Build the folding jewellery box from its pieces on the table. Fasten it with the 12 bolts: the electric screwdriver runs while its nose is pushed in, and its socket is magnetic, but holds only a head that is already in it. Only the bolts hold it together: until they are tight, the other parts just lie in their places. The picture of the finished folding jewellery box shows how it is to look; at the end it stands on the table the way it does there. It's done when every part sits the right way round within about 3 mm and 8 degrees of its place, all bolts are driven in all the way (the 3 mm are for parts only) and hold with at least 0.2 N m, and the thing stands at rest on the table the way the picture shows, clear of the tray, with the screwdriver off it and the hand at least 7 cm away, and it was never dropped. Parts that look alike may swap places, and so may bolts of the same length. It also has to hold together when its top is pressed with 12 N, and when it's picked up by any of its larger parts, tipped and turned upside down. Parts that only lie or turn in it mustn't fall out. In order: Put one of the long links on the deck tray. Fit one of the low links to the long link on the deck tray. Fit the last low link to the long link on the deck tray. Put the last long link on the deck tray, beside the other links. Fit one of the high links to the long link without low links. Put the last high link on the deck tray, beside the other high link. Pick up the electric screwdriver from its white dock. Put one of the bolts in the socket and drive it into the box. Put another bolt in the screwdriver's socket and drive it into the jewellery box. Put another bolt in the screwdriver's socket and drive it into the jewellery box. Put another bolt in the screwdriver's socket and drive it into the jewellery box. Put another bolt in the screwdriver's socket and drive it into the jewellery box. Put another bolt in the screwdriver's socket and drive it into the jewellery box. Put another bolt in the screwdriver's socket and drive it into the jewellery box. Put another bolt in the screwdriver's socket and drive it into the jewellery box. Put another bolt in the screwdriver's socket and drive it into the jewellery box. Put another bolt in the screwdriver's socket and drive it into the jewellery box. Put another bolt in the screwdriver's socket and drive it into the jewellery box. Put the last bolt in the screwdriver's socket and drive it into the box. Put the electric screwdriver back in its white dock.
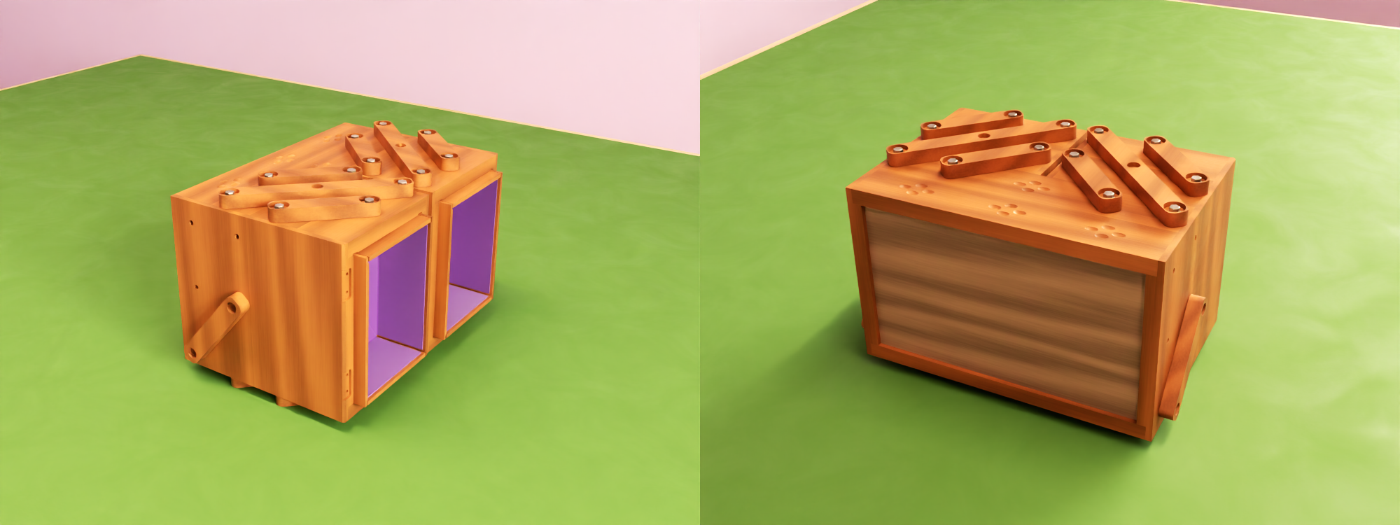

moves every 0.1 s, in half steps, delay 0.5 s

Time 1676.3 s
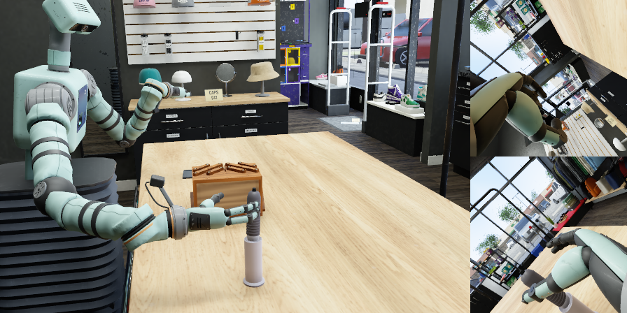C516 R498584466560496580580508440076t513495605i520584605m506583605e396587491 L441564723484516597401499484025t513487591i513434591m505464562e384603710

hold
hold
hold
hold
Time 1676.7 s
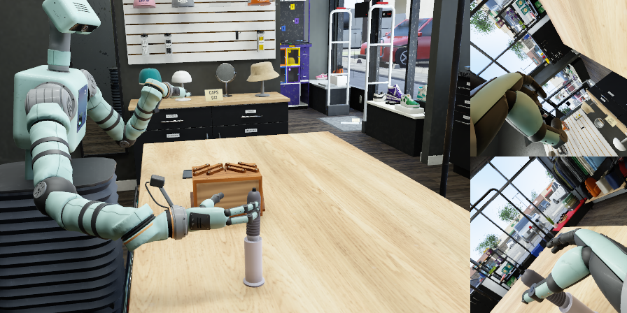C516 R498584466560496580580508440076t513495605i520584605m506583605e396587491 L441564723484516597401499484025t514487591i513434591m505464562e384603710

hold
hold
hold
hold
